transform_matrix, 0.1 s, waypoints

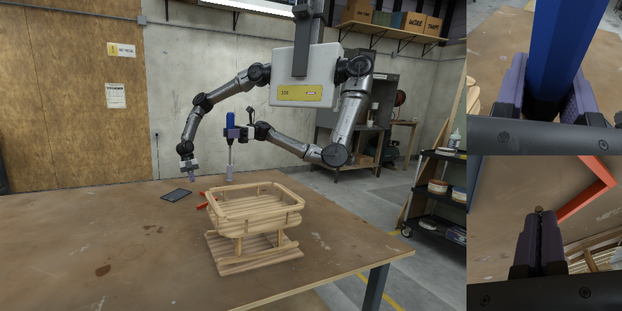R 340 -443 99, 15 41 -90, -70 69 19, 2. L 379 -199 376, 88 -48 -1, -48 -88 0, 32. Base. Camera 1157 301 519, -83 -50 -25, -52 85 3
right matrix: -0.700 -0.698 0.153 0.340 -0.599 0.690 0.406 -0.443 -0.389 0.192 -0.901 0.099; gripper: 0.002
left matrix: 0.005 -0.482 0.876 0.379 -0.003 -0.876 -0.482 -0.199 1.000 0.000 -0.006 0.376; gripper: 0.032
base: 0.000 0.000 0.000

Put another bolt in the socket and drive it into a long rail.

right matrix: -0.903 -0.375 0.209 0.342 -0.225 0.829 0.512 -0.406 -0.365 0.416 -0.833 0.111; gripper: 0.005
left matrix: 0.006 -0.480 0.877 0.380 -0.003 -0.877 -0.480 -0.198 1.000 0.000 -0.006 0.376; gripper: 0.020
base: 0.000 0.000 0.001
